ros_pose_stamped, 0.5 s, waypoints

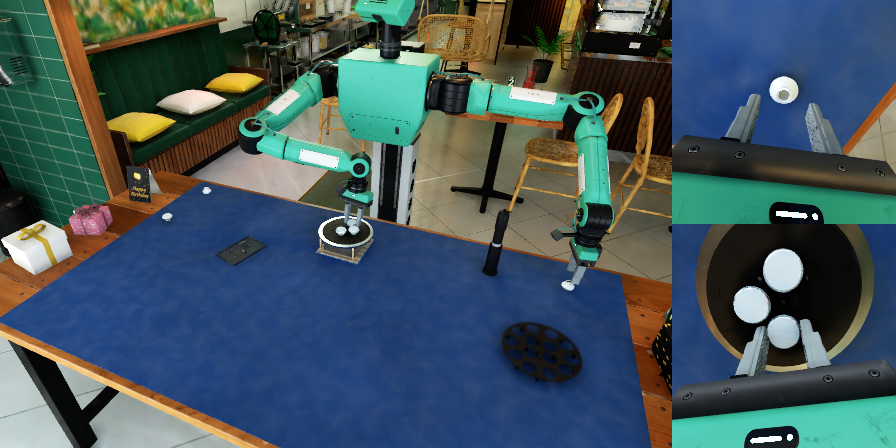R 409 13 89, 16 -5 -99, -14 -99 3, 36. L 363 729 53, 0 0 -100, -98 -18 0, 52. Base. Camera 1598 478 915, -76 -34 -55, -40 91 0
right_pose: {position: {x: 0.4094, y: 0.0125, z: 0.0893}, orientation: {x: 0.994, y: -0.067, z: 0.080, w: 0.020}}
right_gripper: {position: 0.0356}
left_pose: {position: {x: 0.3634, y: 0.7285, z: 0.0535}, orientation: {x: -0.769, y: 0.639, z: -0.002, w: 0.000}}
left_gripper: {position: 0.0516}
base: {forward: 0.0000, left: 0.0000, turn_left: 0.000}

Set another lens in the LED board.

right_pose: {position: {x: 0.4072, y: 0.0137, z: 0.0883}, orientation: {x: 0.996, y: 0.010, z: 0.082, w: 0.015}}
right_gripper: {position: 0.0262}
left_pose: {position: {x: 0.3634, y: 0.7289, z: 0.0531}, orientation: {x: -0.769, y: 0.639, z: -0.002, w: 0.000}}
